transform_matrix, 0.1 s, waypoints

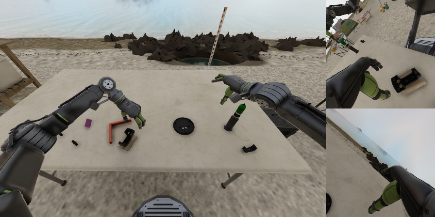R 562 -271 242, 48 13 -87, 84 22 50, 96, tips 15 -12 123, 21 106 124, 4 106 125, -13 107 122, -28 104 102. L 470 152 105, 0 0 -100, 38 92 0, 71, tips 15 -4 124, 24 -90 126, 6 -90 125, -10 -40 66, -22 -39 60. Base. Head 0 45. Camera 104 -1 582, 71 0 -71, 0 -100 0
right matrix: -0.254 0.838 0.484 0.562 0.967 0.218 0.130 -0.271 0.003 0.501 -0.866 0.242; gripper: 0.096; thumb: 0.015 -0.012 0.123; index: 0.021 0.106 0.124; middle: 0.004 0.106 0.125; ring: -0.013 0.107 0.122; little: -0.028 0.104 0.102
left matrix: -0.925 0.381 0.003 0.470 0.381 0.925 0.000 0.152 -0.003 0.001 -1.000 0.105; gripper: 0.071; thumb: 0.015 -0.004 0.124; index: 0.024 -0.090 0.126; middle: 0.006 -0.090 0.125; ring: -0.010 -0.040 0.066; little: -0.022 -0.039 0.060
base: 0.000 0.000 0.000
head: 0.001 0.786

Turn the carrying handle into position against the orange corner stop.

right matrix: -0.257 0.837 0.482 0.562 0.966 0.223 0.128 -0.271 0.000 0.499 -0.867 0.242
left matrix: -0.931 0.366 -0.004 0.451 0.366 0.931 -0.001 0.184 0.004 -0.002 -1.000 0.097; gripper: 0.072; thumb: 0.015 -0.003 0.125; middle: 0.006 -0.091 0.125; little: -0.021 -0.039 0.060
head: 0.004 0.787
